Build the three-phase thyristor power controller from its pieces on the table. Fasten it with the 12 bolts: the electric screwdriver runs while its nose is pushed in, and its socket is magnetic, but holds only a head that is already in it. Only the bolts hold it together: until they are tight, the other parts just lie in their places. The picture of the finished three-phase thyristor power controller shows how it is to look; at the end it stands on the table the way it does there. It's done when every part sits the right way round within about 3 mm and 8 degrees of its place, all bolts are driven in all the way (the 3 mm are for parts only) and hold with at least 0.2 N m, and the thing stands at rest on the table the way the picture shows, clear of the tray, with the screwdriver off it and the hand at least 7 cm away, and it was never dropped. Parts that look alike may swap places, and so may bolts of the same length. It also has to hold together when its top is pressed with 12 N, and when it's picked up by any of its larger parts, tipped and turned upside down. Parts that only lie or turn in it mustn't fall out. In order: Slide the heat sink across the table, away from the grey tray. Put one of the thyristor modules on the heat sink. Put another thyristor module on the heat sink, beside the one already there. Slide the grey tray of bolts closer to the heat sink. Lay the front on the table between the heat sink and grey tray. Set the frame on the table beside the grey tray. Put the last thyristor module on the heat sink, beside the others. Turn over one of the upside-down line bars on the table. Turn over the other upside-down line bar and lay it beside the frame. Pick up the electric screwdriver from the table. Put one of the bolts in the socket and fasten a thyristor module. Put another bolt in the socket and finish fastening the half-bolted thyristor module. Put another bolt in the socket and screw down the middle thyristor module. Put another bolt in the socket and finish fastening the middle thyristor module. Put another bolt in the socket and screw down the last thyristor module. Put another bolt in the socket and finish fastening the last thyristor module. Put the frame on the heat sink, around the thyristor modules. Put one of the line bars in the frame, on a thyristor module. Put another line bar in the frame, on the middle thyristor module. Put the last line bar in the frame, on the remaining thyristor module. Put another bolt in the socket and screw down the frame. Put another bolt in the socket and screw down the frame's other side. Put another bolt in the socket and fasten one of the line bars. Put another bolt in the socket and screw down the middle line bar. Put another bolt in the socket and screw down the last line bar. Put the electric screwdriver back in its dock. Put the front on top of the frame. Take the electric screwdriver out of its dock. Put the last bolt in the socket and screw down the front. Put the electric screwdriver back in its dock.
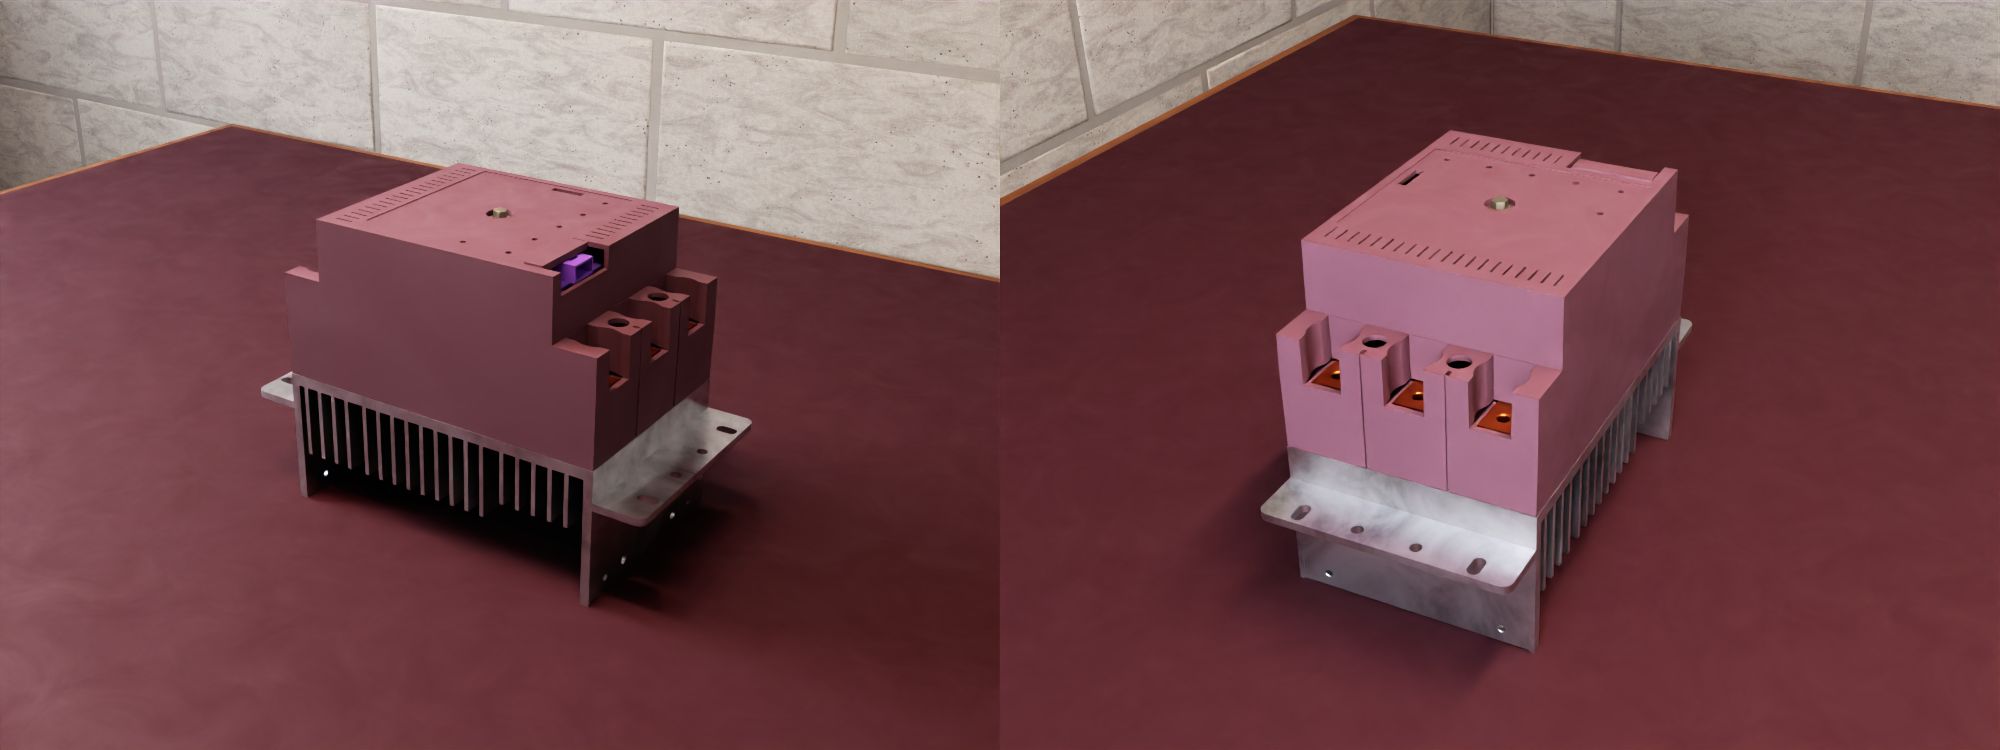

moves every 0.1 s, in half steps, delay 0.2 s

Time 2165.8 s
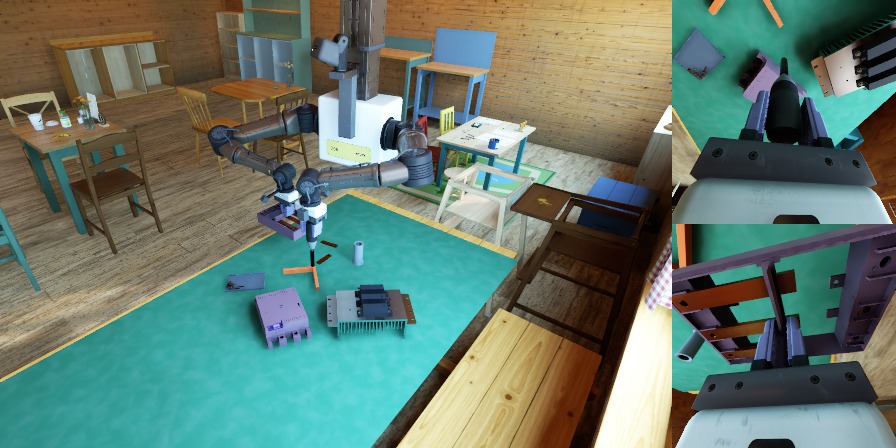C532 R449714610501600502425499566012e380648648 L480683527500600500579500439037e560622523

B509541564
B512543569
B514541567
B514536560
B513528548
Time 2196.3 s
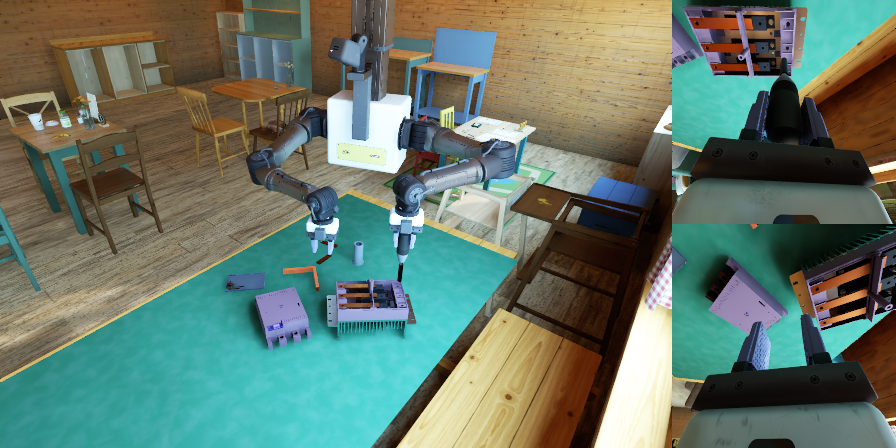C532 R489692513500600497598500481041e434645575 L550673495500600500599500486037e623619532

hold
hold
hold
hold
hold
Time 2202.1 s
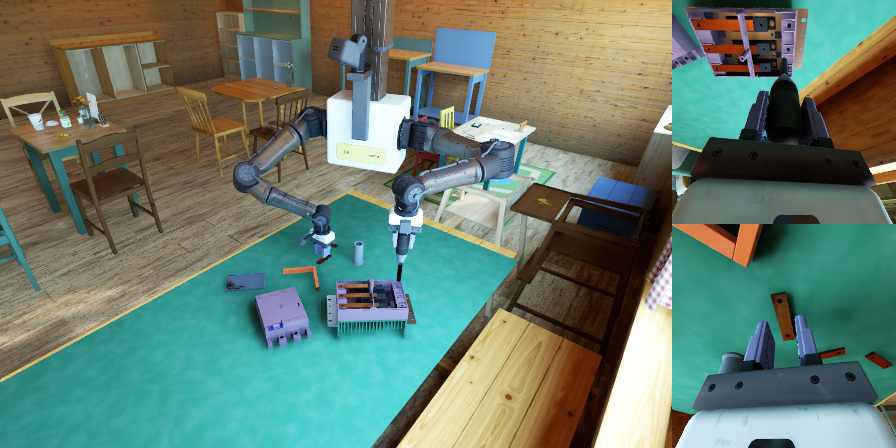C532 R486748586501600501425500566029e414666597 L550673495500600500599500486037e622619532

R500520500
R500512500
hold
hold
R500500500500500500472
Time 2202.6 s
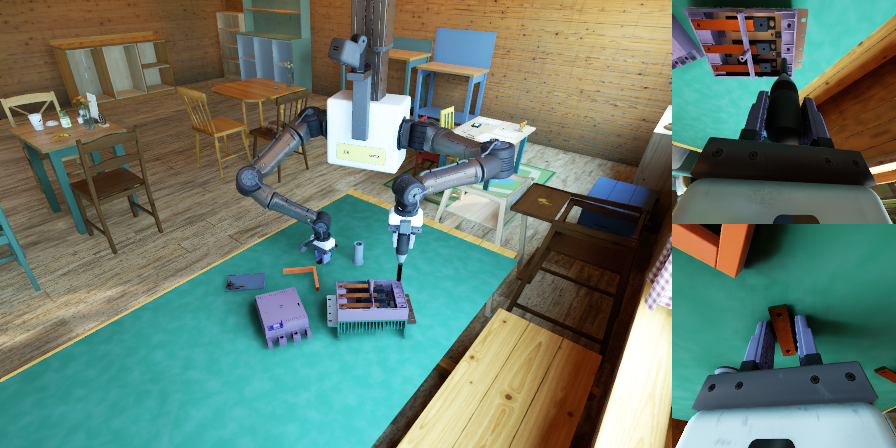C532 R487756586501600501425500566029e415670598 L550673495500600500599500486037e622619532

hold
hold
hold
hold
hold
R501494498
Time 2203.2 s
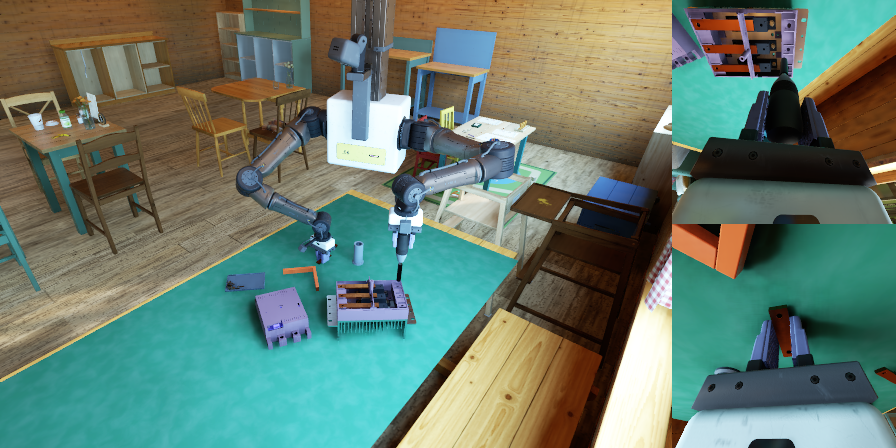C532 R486756586501600501425500566018e415670598 L550673495500600500599500486037e623619532

R501476498
R500456497e492470491
R498438496
R501424496
R501418498500500500500
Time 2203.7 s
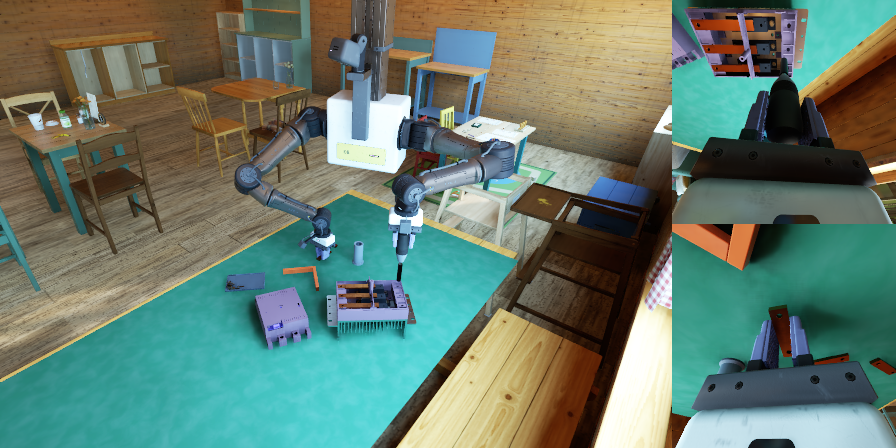C532 R486750586501600501425500566018e414667597 L550673495500600500599500486037e623619532

R501416498
R501416498
R501420498
R500434500
R500452500
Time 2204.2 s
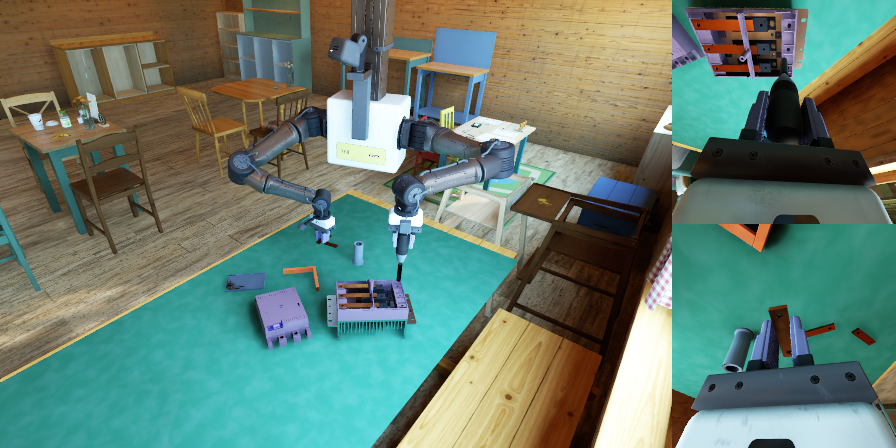C532 R487728586501600501425500566018e410655595 L550673495500600500599500486037e623619532

R500474500
hold
hold
hold
hold
hold
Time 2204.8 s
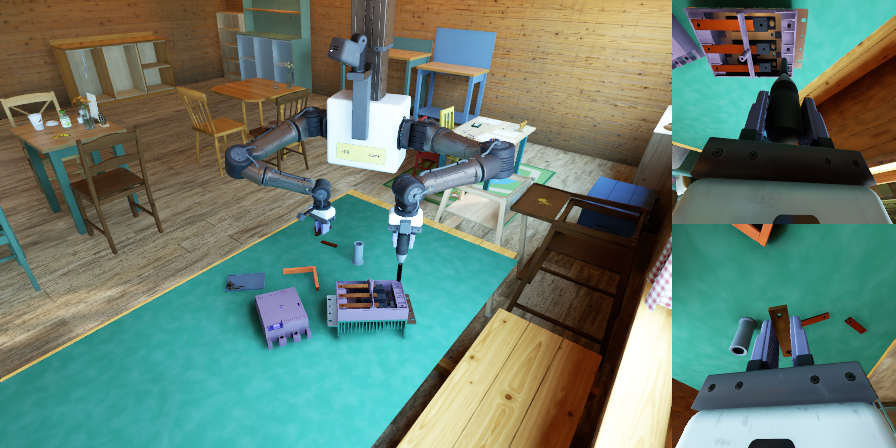C532 R487720586501600501425500566018e409648594 L550673495500600500599500486037e622619532

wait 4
B501503504
B505513518
B510527536
B515539550
B517541553
B516534545
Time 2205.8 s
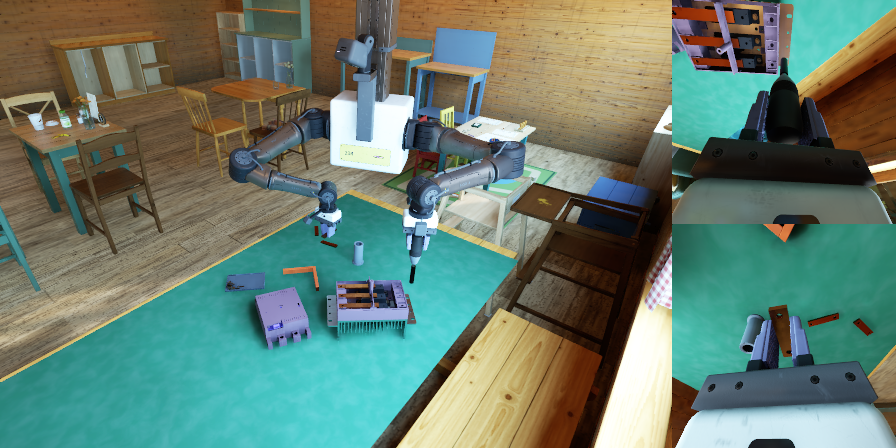C532 R492720581501600501422500562018e415648585 L560673494500600500600500491037e632619533

B510520528
hold
hold
hold
hold
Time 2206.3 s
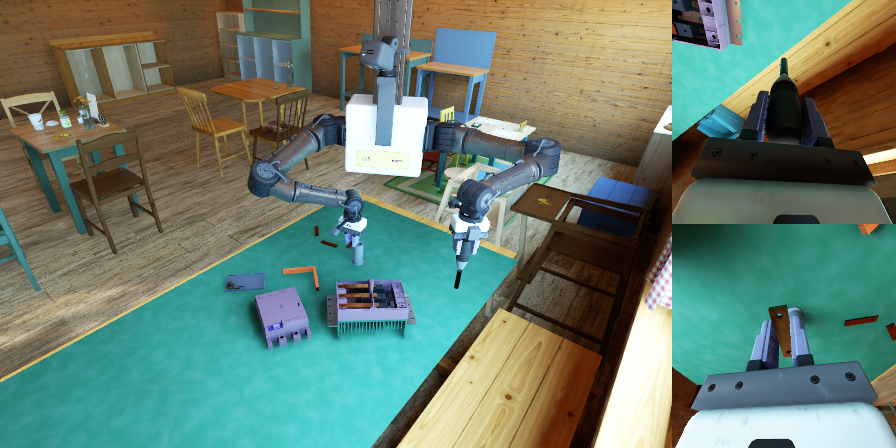C532 R515720565501600501414500551018e437648559 L593673487500600500600500504037e658619536

hold
hold
hold
hold
hold
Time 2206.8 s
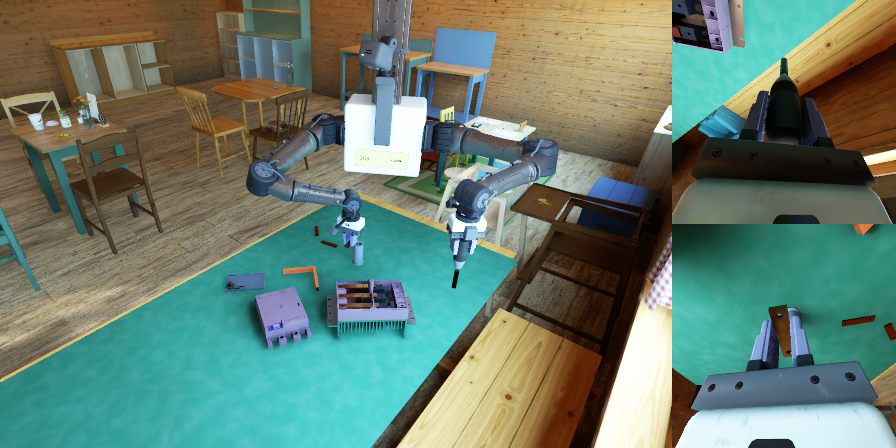C532 R514720565501600501414500551018e436648559 L592673487500600500600500504037e657619536

hold
hold
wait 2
R504498493500504500500
R510496475500512500500
R523494454500522500500
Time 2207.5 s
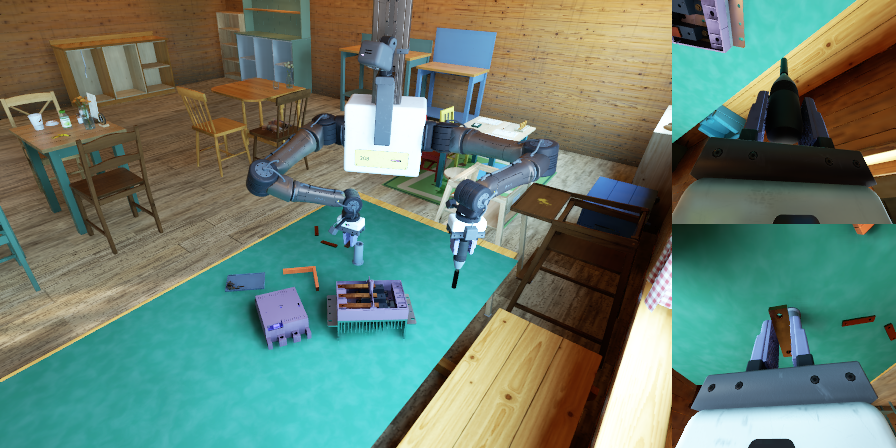C532 R514720565501600501414500552018e436648559 L592673487500600500600500504037e657619536

R535492430500532500500
R542494418500540500500
R545494415497542500500
R543494416497542500500
R542494418500542500500
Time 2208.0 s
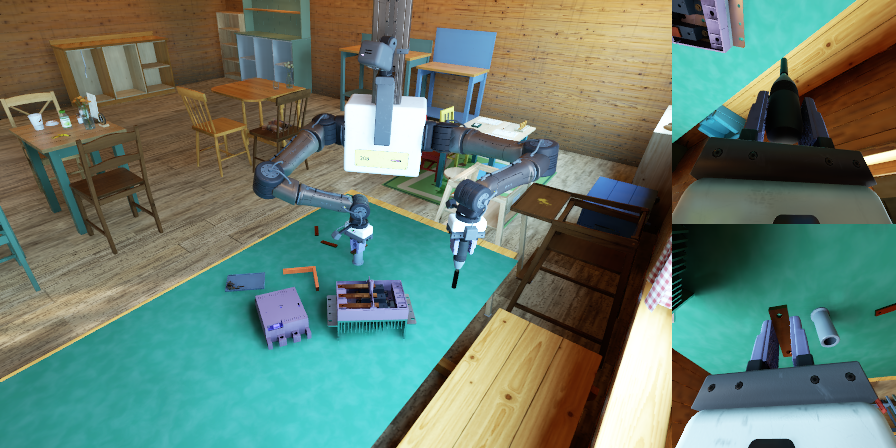C532 R521718552501600501428500569018e442649556 L592673487500600500600500504037e657619536

R543492416500542500500
R545490415497540500500
R545488415497542500500
R546488413498542499500e562496479
R544488412498542499500
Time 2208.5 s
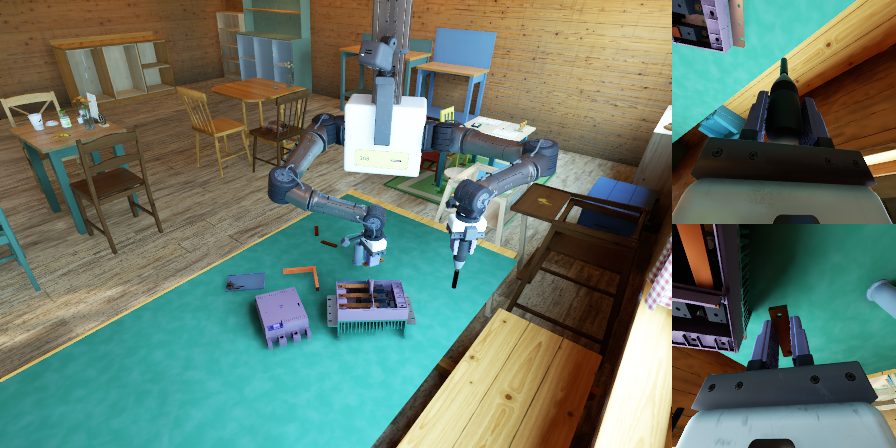C532 R533716528501600500462500593018e455650550 L592673487500600500600500504037e657619536

R542492415497540500500
R533504432499532502500
R519520461500518500500
R506530487
hold
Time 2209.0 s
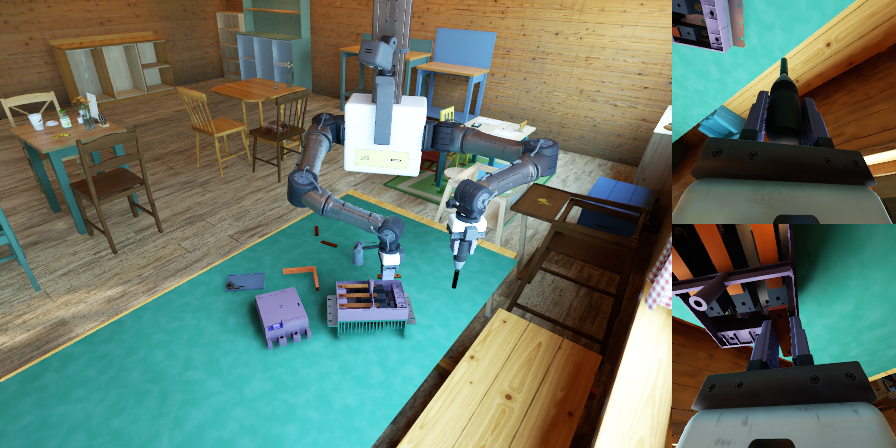C532 R544715507500600500496500600018e471651545 L592673487500600500600500504037e657619536

R500506500497500500500
hold
hold
hold
hold
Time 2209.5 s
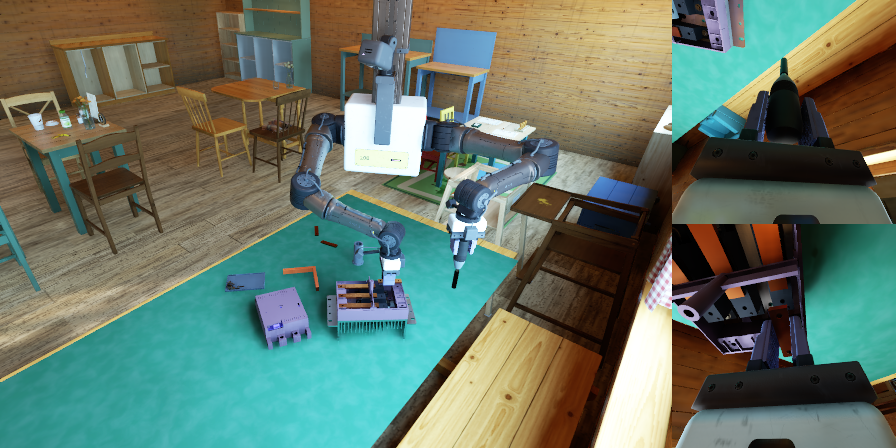C532 R544719507501600499497501600018e474653545 L592673487500600500600500504037e657619536

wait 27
R500504500
R502514501501500498500
R503522503503500497500
R503516503
hold
hold
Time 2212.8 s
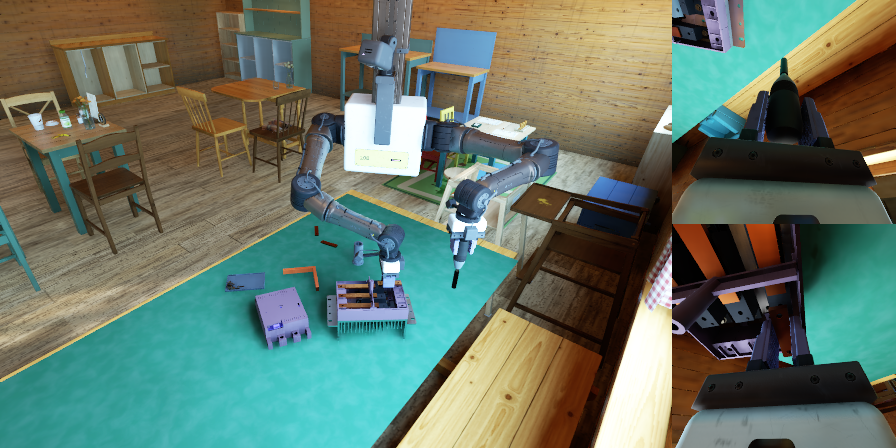C532 R544722507502600500497500600018e474655546 L592673487500600500600500504037e657619536

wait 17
R498500499
R498504499
R498506499
hold
R500502500
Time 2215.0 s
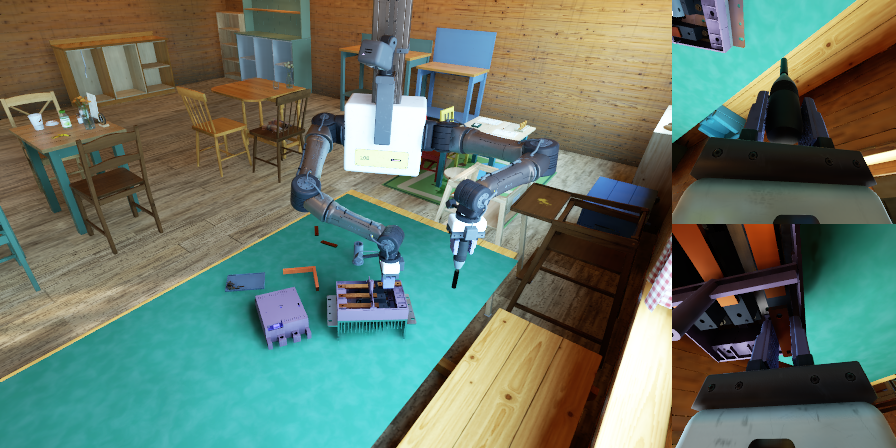C532 R544723507502600500497500600018e474656546 L592673487500600500600500504037e657619536

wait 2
R500500500
R500502500
R500504500
R500504500
R500506500
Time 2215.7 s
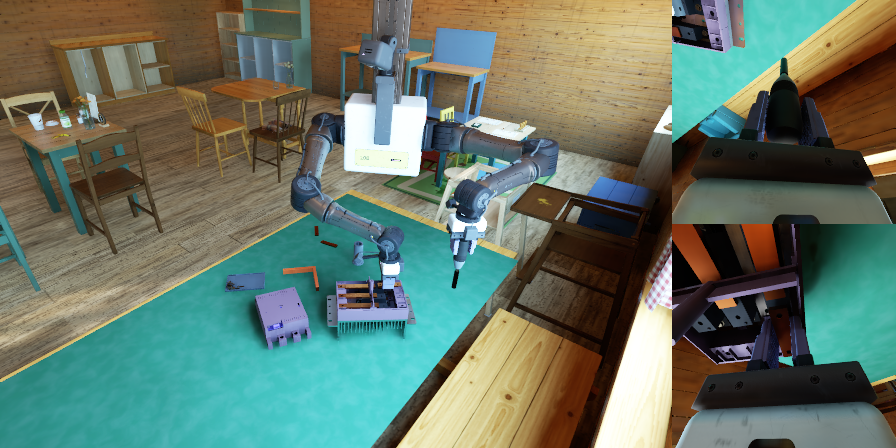C532 R544724507502600500497500600018e474656546 L592673487500600500600500504037e657619536

R500506500
hold
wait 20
R500502500500500500514
R500502500500500500503
hold
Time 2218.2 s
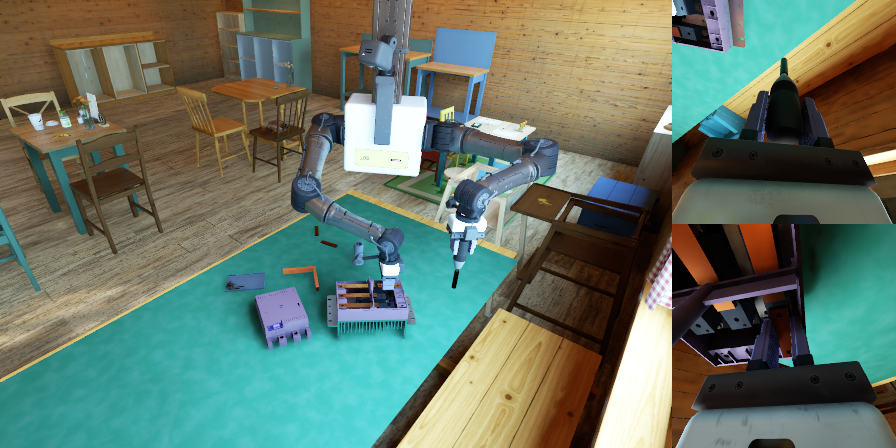C532 R544725507502600500497500600018e474657546 L592673487500600500600500504037e657619536

R500494500
R499486507
R499476507
R498468499
R498448496e492466491
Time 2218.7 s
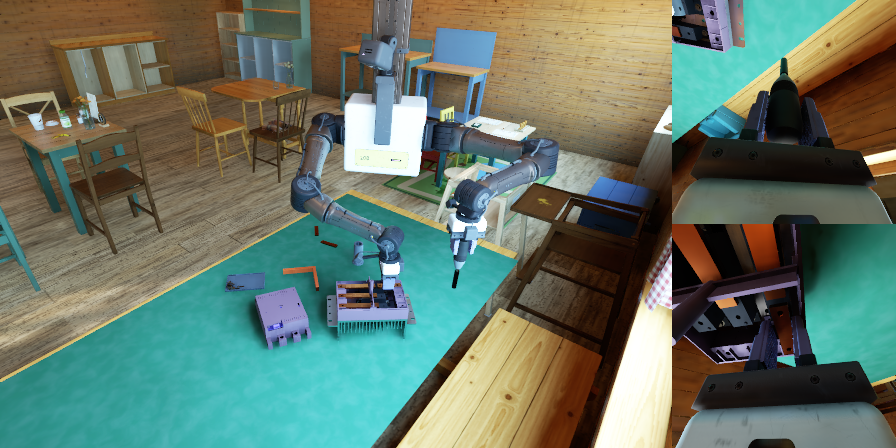C532 R544723507502600500497500600020e474656546 L592673487500600500600500504037e657619536

R497432497
R497430497
R500438500
R502462501
hold
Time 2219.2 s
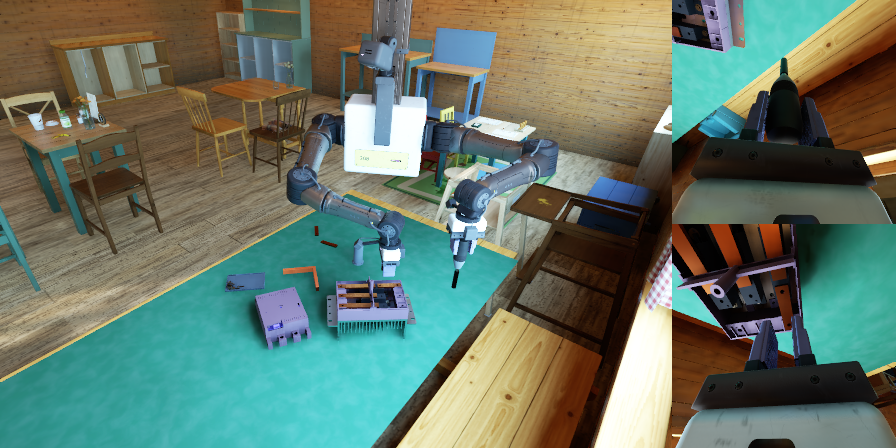C532 R543710507502600500497500600021e471648544 L592673487500600500600500504037e657619536

R500498500
hold
hold
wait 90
B498495503
B493487510
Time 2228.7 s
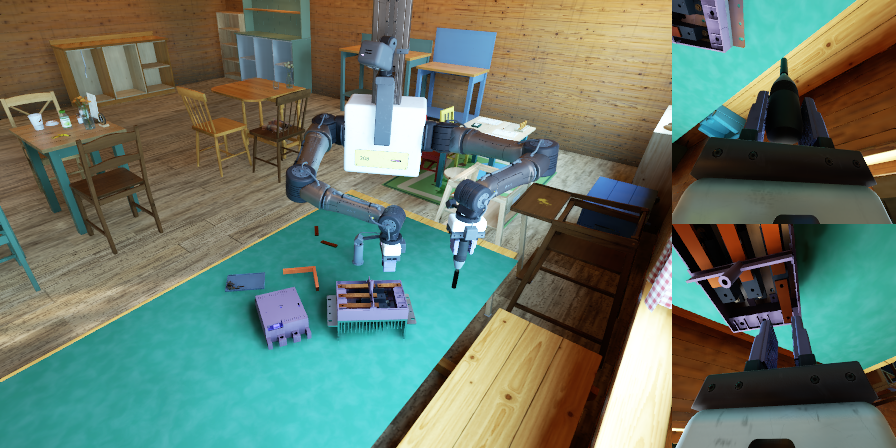C532 R543705507502600500497500600021e470646544 L592673487500600500600500504037e657619536

B486477518
B480467524
B475458530
B470452536
B465448540
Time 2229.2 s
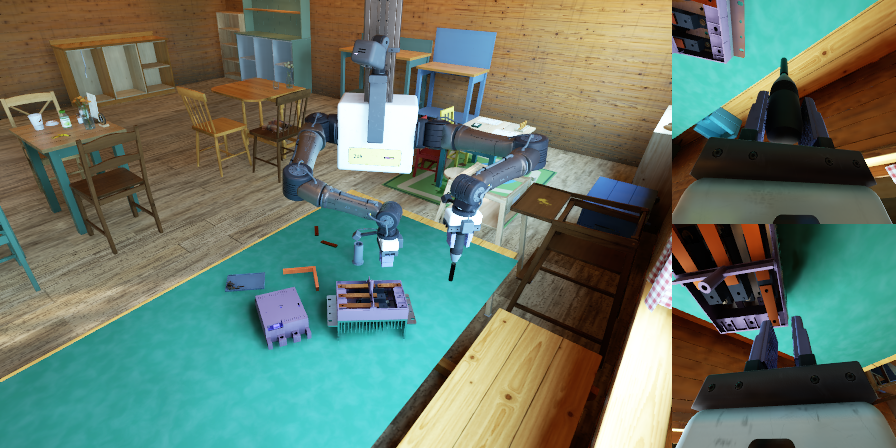C532 R541705515502600500491500600021e467646547 L591673498500600500600500510037e654619548

B461446542
B459446543
B458448543
B458452541
B461458537
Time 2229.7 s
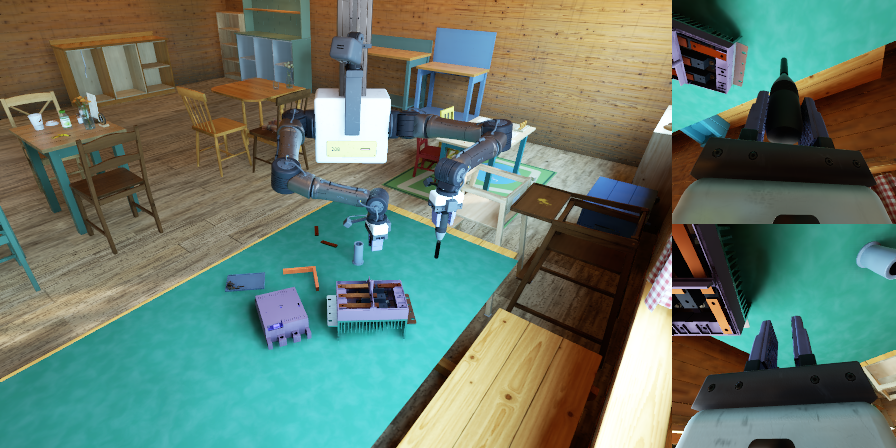C532 R534705539502600501477500597021e456646559 L586673530500600500597500524037e641619587

B465464533
B470471528
B476478521
B484486513
B493494506
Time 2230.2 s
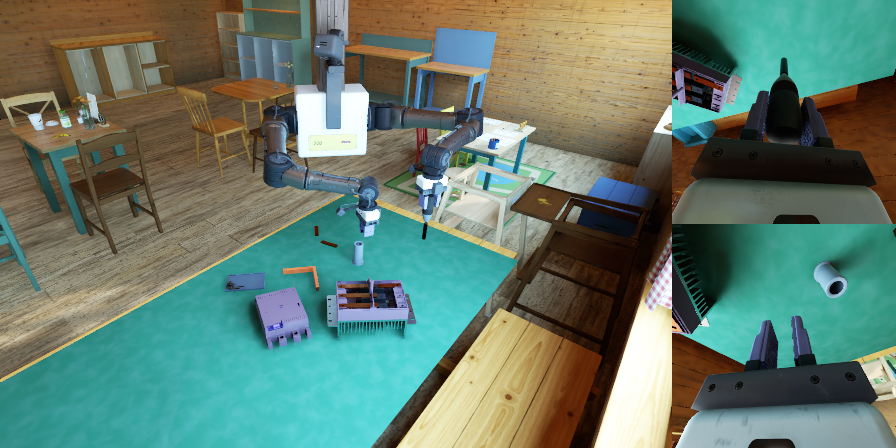C532 R528705561501600501465500594021e448646571 L581673558500600500593500536037e628619623

hold
hold
hold
hold
hold
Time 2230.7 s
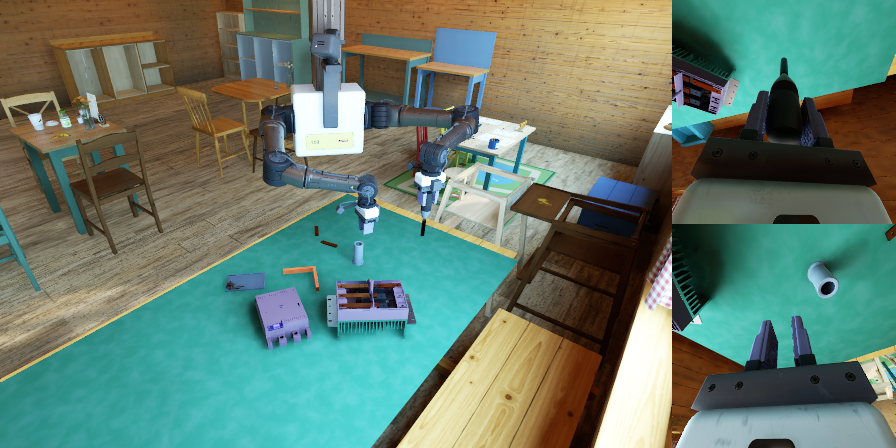C532 R528705563502600501463500593021e447646574 L581673561500600500593500538037e625619630

hold
hold
hold
hold
hold
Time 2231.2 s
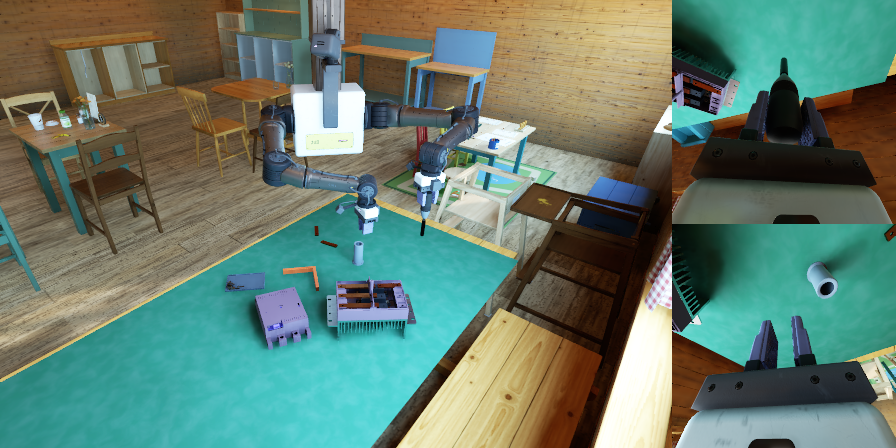C532 R528705564502600501463500593021e447646574 L581673562500600500593500538037e625619630

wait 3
R495506509500504500507
R488516524500512500500
R477530543500520500500
R466542557500528500500
R456550565500532500500
R454550568502532501500
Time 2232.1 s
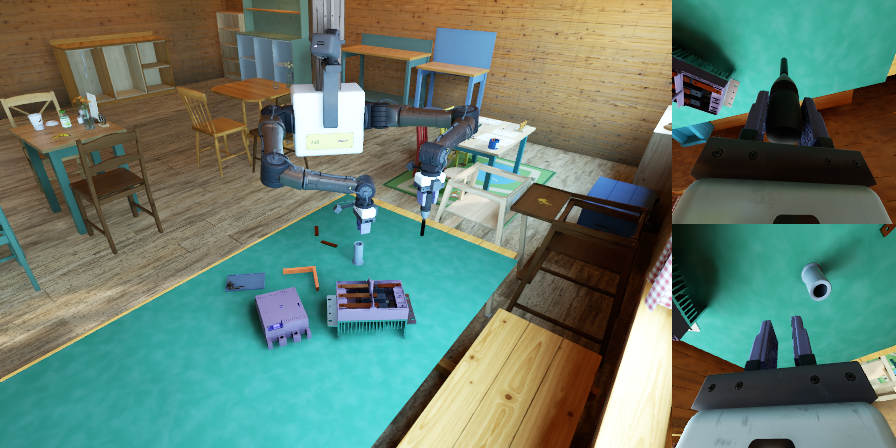C532 R526708568502600500471500596022e444648574 L581673561500600500593500538037e625619630

R454548568502532501500
R454546565502534501500e464532509
R455546567500534500500
R457548568500534500500
R457550568502534501500
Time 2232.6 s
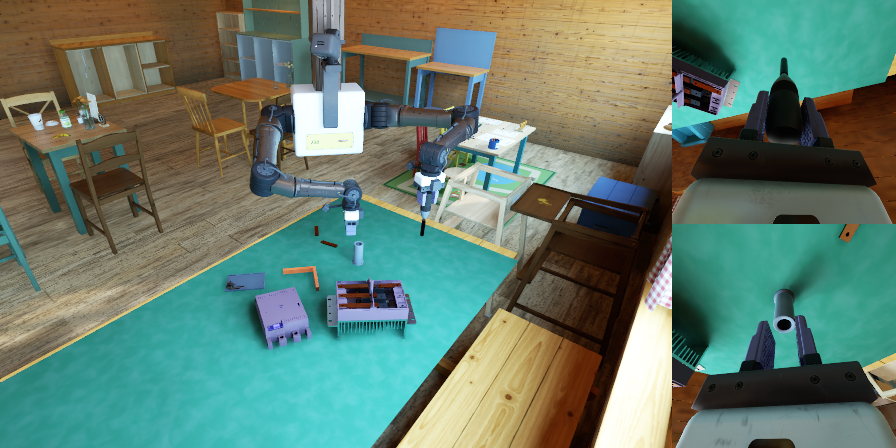C532 R514721586501600500500500600028e433657575 L581673562500600500593500538037e625619630

R457548568502534501500
R456546565499532502500
R454548568499532502500
R458544564502530501500
R465534552502524501500e478534521
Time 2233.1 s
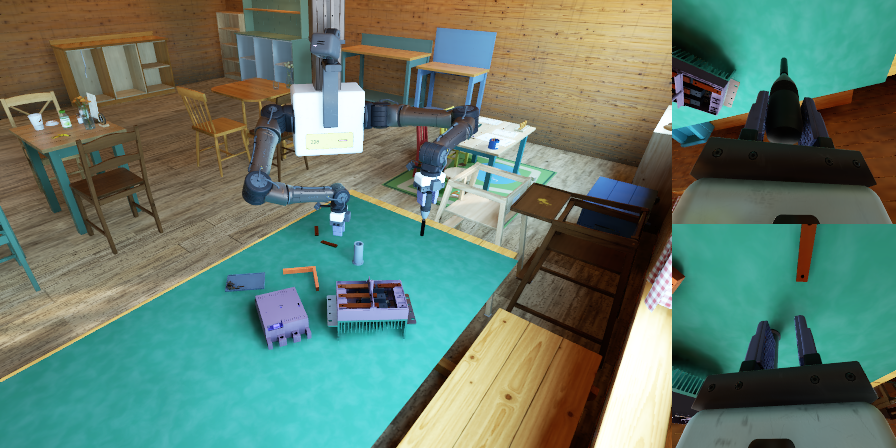C532 R503732602501600500528500596028e425670580 L581673562500600500593500538037e625619630

R478520533500516500500
R491508514
hold
hold
hold
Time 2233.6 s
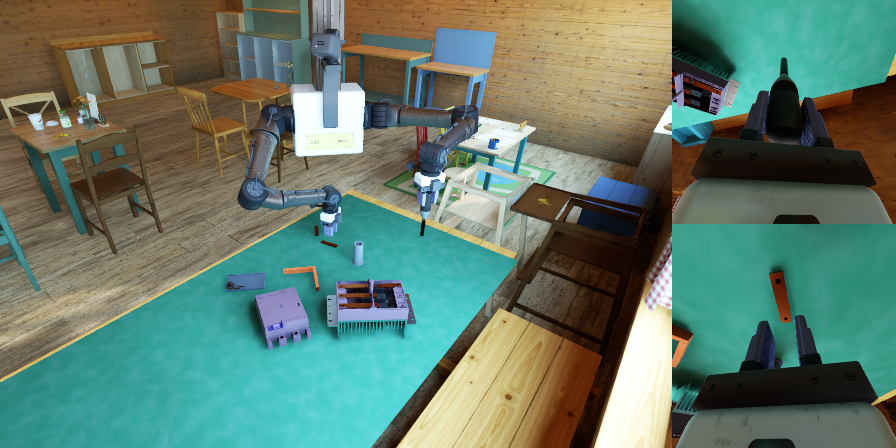C532 R494741615501600499548500588028e420678585 L581673562500600500593500538037e625619630

hold
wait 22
R501506498
R501518498
R501532498
R501544498
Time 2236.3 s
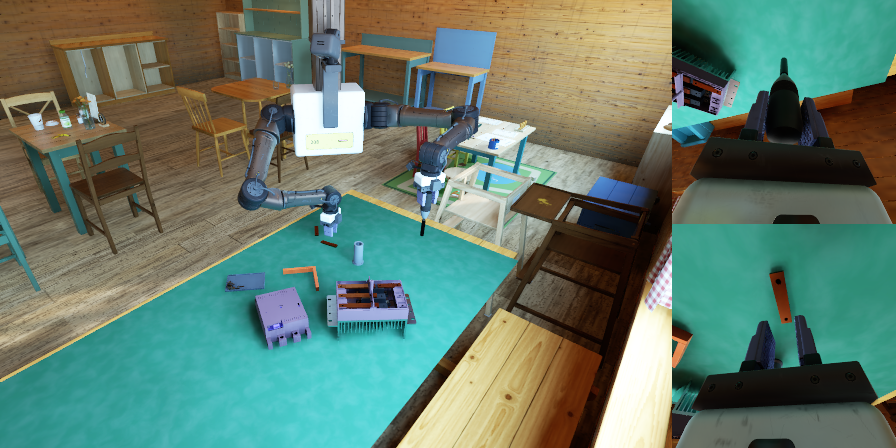C532 R494742615500600499547500588028e420678585 L581673562500600500593500538037e625619630

R503548497
R501542498
R500534500
R500526500
R500520500
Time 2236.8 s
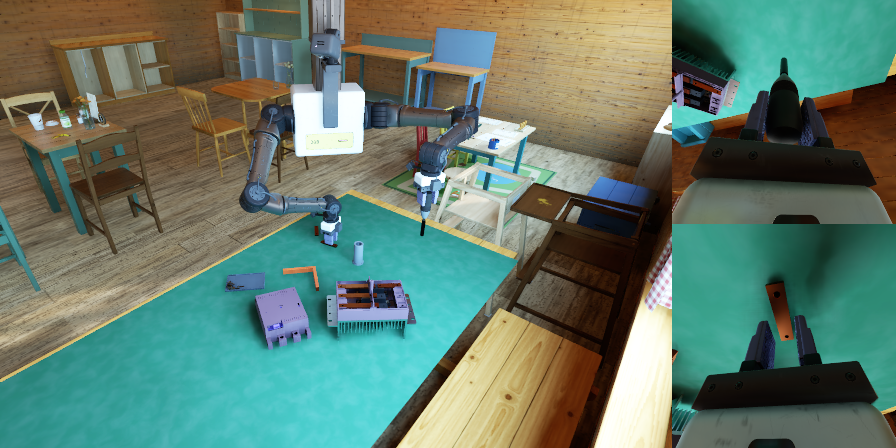C532 R495753614500600499547500588028e420683588 L581673562500600500593500538037e625619630

hold
hold
R501500498500500500472
hold
R500500500
hold
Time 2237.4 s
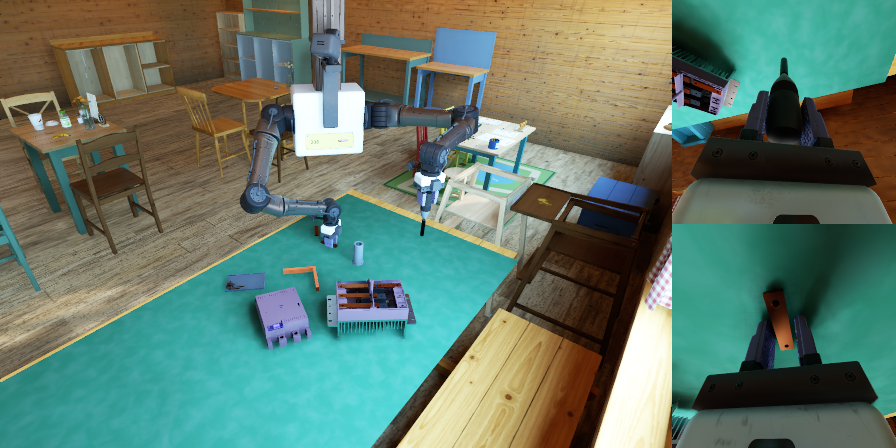C532 R495756614500600500547500588028e421685590 L581673562500600500593500538037e625619630

hold
hold
R501498498
R501482498
R501460498e497478485
R500440497
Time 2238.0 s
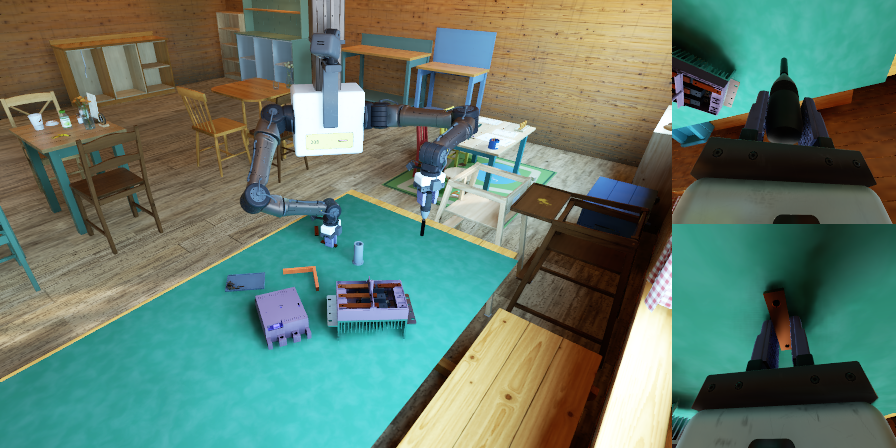C532 R495756614500600500547500588018e421685590 L581673562500600500593500538037e625619630

R498430499
R501422498500500500500
R501418498
R500414500e502456476
R497414500
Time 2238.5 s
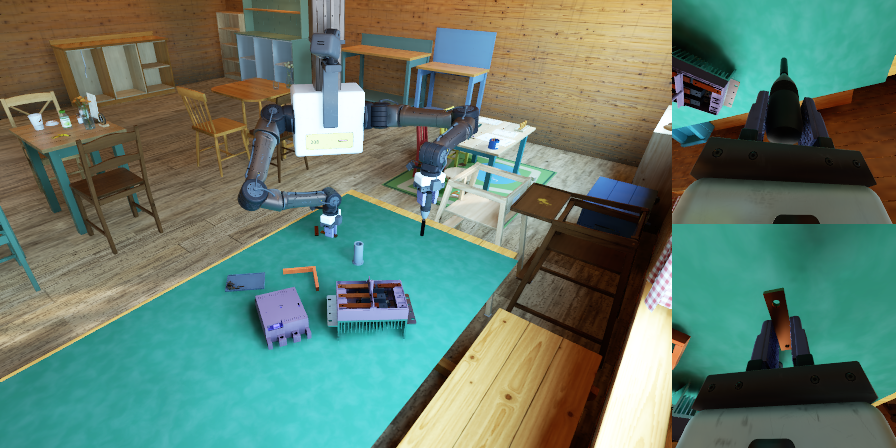C532 R495741614501600499547500588018e420678585 L581673562500600500593500538037e625619630

R499426502
R500444500
R502468501
hold
hold
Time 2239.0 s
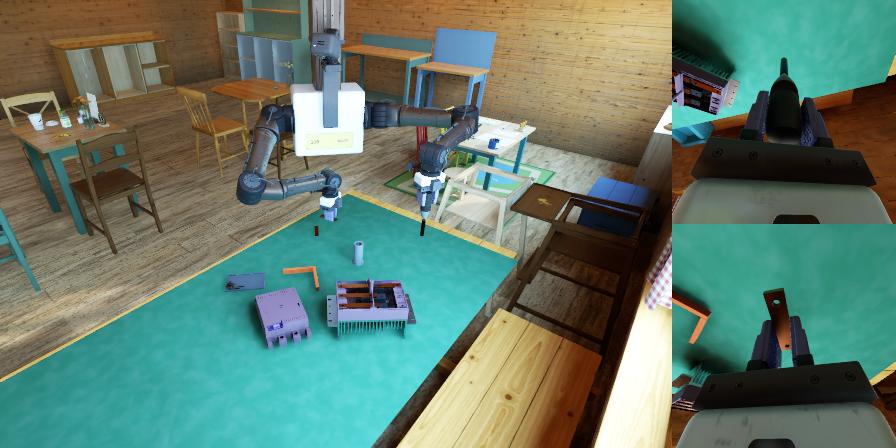C532 R494721614501600499547500588018e420668580 L581673562500600500593500538037e625619630

hold
R501500498
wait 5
B501501500
B506505506
B517514516
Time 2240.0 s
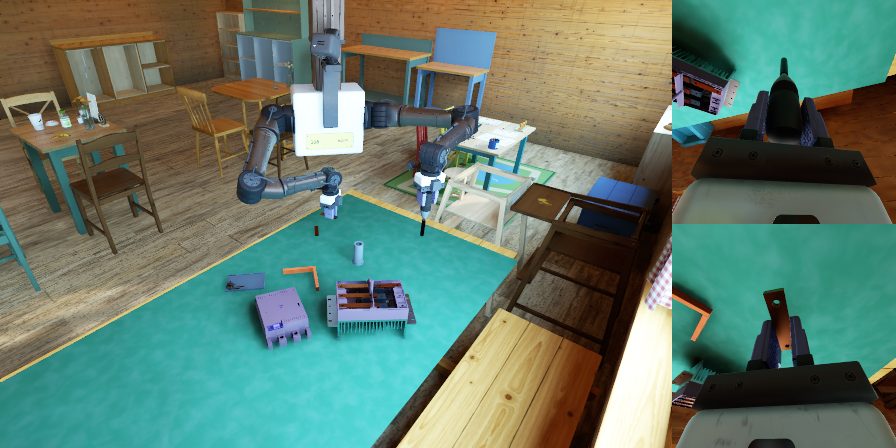C532 R494719614501600499547500588018e420667580 L581673562500600500593500538037e625619630

B529524528
B539532537
B543534541
B543531540
B537525533
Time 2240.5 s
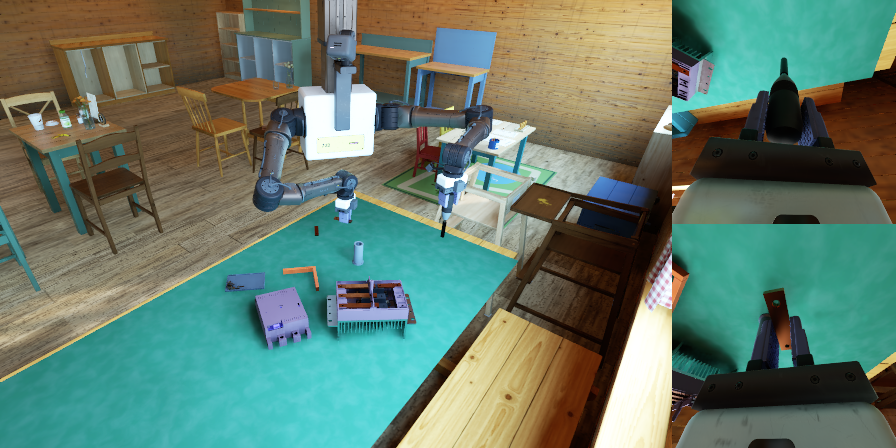C532 R513719604501600499539500592018e438667566 L604673559500600500589500546037e639619631

B526517523
B512507511
hold
hold
hold
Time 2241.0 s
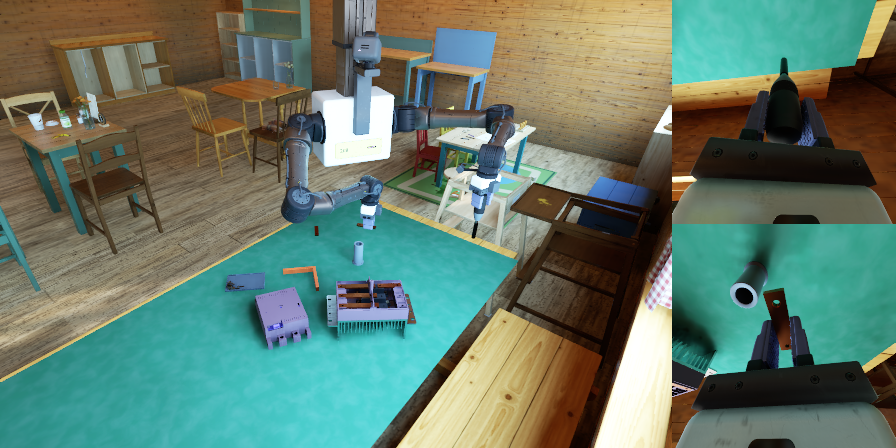C532 R534719593501600500531500595018e465667547 L628672557501600500585500553037e658619632

hold
hold
hold
hold
hold
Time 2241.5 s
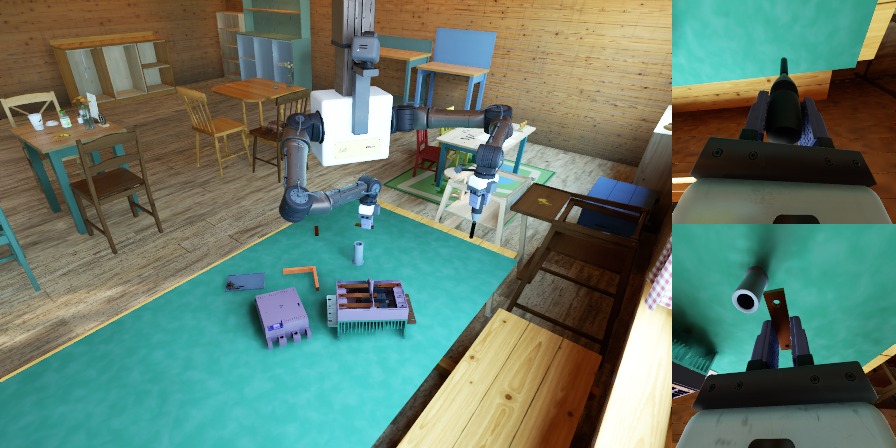C532 R532719594501600500531500595018e465667548 L626673557500600500585500553037e658619632

hold
hold
hold
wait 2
R502498488500508500500
R505498473500522500500
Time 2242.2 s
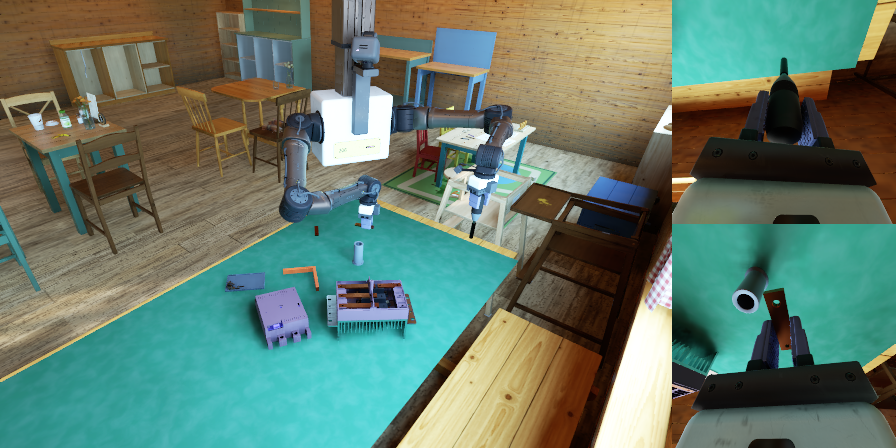C532 R532719594501600500531500595018e465667548 L626673557500600500585500553037e658619632

R508498450500540500500
R512498429498554499500
R514496418498562499500
R515494419501566498500
R513492422501566498500
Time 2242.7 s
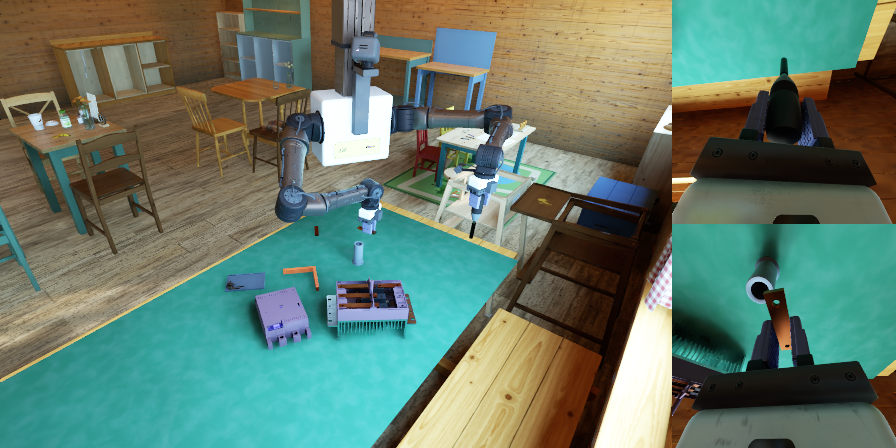C532 R534719582501600499560500580018e460667548 L626673557500600500585500553037e658619632

R510494422498566499500e486494498
R510494420498566499500
R511492418498566499500
R510494420501564498500
R508496418501564498500
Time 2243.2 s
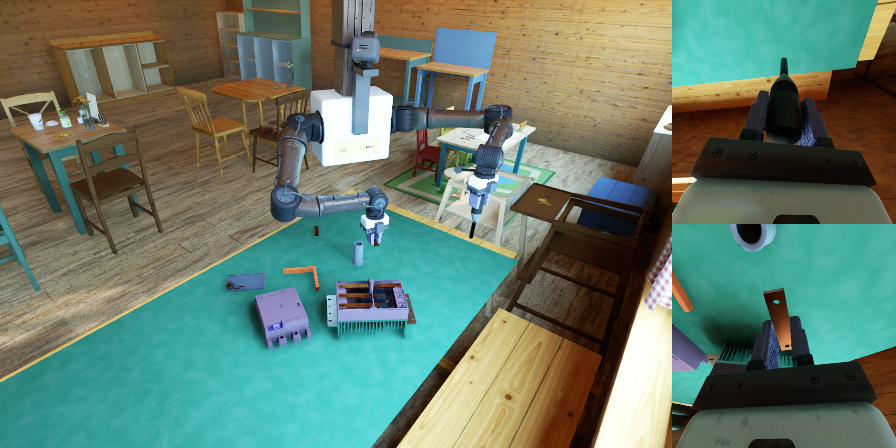C532 R536717561501600499595499532018e456667548 L626673557500600500585500553037e658619632

R506496417500566500500
R508494418498566499500e508494496
R510494420498564499500
R509494417500566500500
R511494418501566498500
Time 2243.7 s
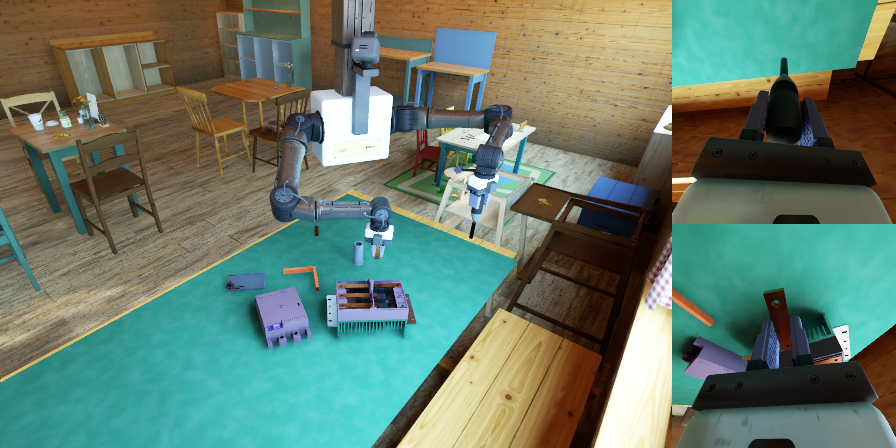C532 R538716540501600499596498473018e456667548 L626673557500600500585500553037e658619632

R514496418500566497500
R514496418498564499500
R512498419500564500500e537490497
R511496421500566500500
R511496418498566499500
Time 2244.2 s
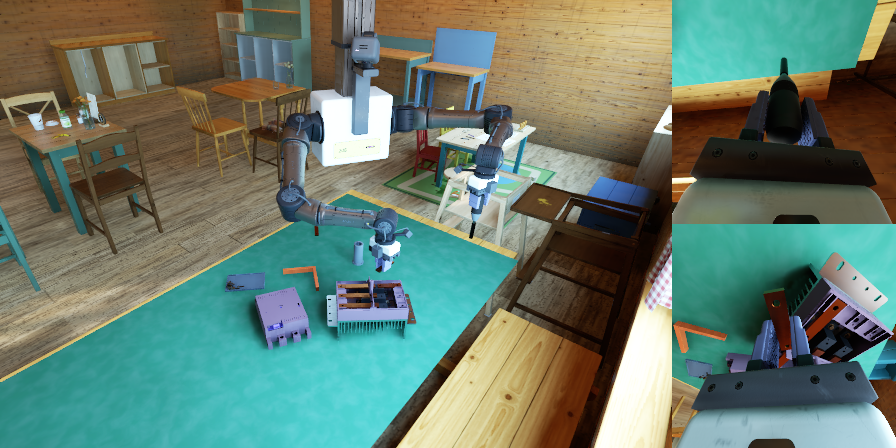C532 R540715521501600499568498427018e463667547 L626673557500600500585500553037e658619632

R512496419498564499500
R511500421500560497500
R510510441498546499500
R507526467500528500500
R505528488
